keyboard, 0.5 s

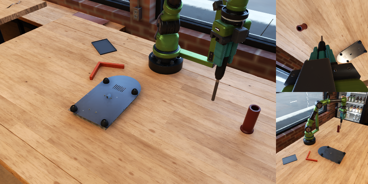R 253 416 661, -1 100 0, -90 0 -43, 28. Camera 720, 0 63 77, 100 0 0

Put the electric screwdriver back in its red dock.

> d110 f12 s1 q1 x27
